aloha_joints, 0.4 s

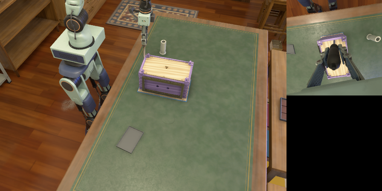R joints -9 8 8 122 -1 51 11, 380 108 1094, -2 -1 -100, -14 99 0, 30. Torso joints 447. Base. Camera 738 -1001 2000, -20 60 -77, 95 31 -1
[-0.163, 0.138, 0.144, 2.135, -0.025, 0.894, 0.184, 0.21, 0.447, 0.000, 0.000, 0.000]

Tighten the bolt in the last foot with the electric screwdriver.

[-0.247, 0.190, 0.198, 2.100, -0.046, 0.873, 0.271, 0.00, 0.447, 0.000, 0.000, 0.000]
